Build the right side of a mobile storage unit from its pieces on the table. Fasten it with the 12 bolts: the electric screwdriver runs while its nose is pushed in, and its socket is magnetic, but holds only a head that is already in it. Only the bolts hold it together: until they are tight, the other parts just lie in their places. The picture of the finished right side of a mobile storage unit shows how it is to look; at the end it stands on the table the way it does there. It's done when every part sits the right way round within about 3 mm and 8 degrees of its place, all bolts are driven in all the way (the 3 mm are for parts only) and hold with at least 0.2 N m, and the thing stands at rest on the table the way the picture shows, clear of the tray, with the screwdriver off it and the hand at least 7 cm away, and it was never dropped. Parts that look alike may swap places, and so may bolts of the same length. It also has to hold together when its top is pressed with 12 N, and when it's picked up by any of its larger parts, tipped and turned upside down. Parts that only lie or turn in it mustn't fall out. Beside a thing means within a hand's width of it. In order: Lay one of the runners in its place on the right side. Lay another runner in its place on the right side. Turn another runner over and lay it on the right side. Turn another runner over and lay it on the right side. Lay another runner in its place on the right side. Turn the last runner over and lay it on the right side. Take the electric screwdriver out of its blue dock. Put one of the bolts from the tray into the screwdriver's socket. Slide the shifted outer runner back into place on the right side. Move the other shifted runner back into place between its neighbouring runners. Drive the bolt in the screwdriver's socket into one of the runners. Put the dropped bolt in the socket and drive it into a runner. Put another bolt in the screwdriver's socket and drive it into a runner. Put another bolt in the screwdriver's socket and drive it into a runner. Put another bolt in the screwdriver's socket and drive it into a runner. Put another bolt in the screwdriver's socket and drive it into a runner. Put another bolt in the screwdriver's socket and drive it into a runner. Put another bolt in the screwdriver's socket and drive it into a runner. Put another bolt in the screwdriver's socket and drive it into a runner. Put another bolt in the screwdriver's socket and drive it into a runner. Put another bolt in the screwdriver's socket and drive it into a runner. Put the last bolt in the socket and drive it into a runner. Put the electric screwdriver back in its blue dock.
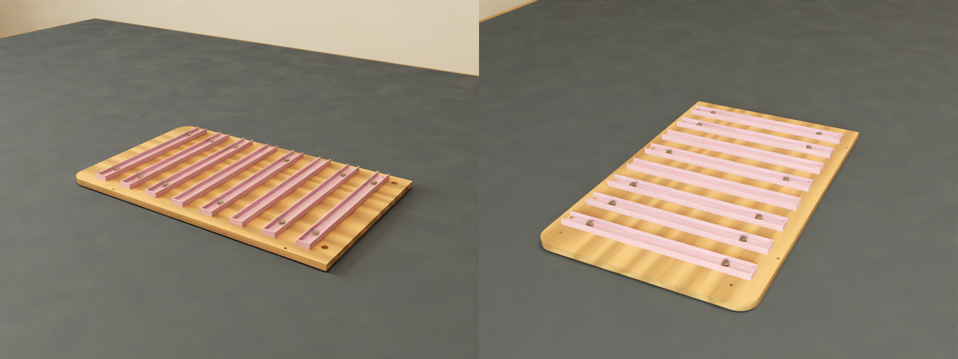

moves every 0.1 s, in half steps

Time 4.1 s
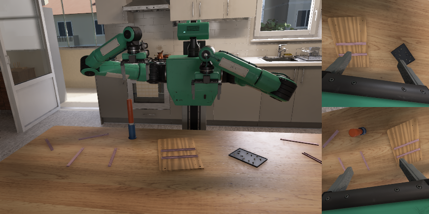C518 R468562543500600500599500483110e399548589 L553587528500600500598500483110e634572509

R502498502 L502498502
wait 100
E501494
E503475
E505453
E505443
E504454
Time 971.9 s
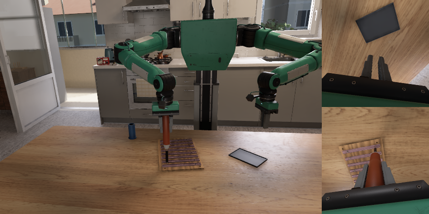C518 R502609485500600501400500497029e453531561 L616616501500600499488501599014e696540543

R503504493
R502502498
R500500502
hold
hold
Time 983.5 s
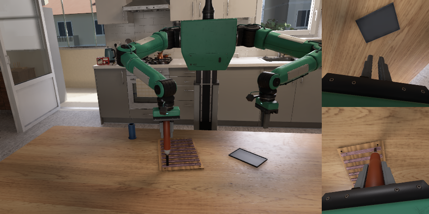C518 R503615483499600501400499496029e456533560 L616615501500600499488501599014e696540543

hold
hold
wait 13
R498504502500500498500
R492500501499500492500
R484494503500500486500
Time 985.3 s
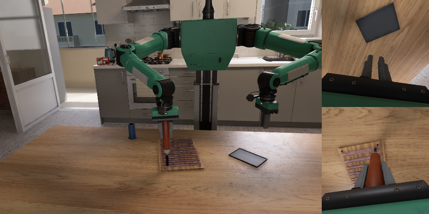C518 R502614483502600501400502497029e455534560 L616616501500600499488501599014e696540543

R472496503500500478500
R462500503501500469500
R456504502500500465500
R456506502500500464500
R460506501500500467500
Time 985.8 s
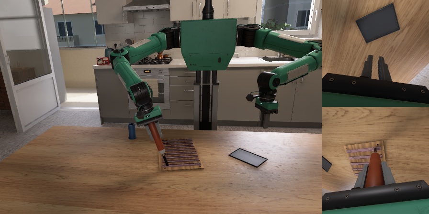C518 R491615483531595502405531497029e447539568 L616615501500600499488501599014e696540543

R465506500501500471500
R474506501500500480500
R480502503499500484500
R486486502
R489468504
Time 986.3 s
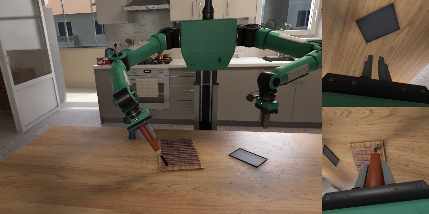C518 R485615483545589502411545497029e445544572 L616615501500600499488501599014e696540543

R488442514499500506500
R483426531500500512500
R478424559499500518500
R478436583500500522500
R481448599501500526500e445450558
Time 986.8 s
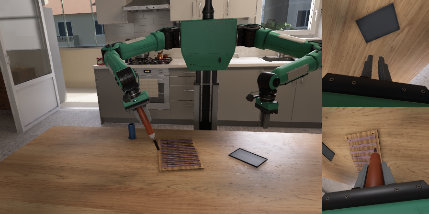C518 R480599496531595501405531497029e433533581 L616615501500600499488501599014e696540543

R485456600501500526500
R487462600501500526500
R487462602501500526500
R486464604501500526500
R482466607500500524500
